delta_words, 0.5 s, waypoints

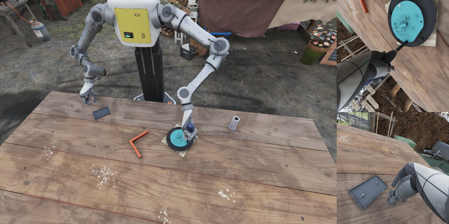R -564 810 748, 19 96 -20, -64 -3 -77, 3, tips 17 37 122, 18 65 124, 7 47 80, -11 44 71. L 150 715 416, 73 32 -60, 67 -50 55, 0, tips 24 -80 122, 25 -83 101, 6 -53 84, -13 -41 79. Base. Camera 870, -2 78 63, 100 2 0

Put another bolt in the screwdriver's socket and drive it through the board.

R right 0 open 1t500500500i500500500m500500500r500500500 L right 1 down 4 away 1 tipright 1t504484487i499506499m499500497r500499495 B500500500
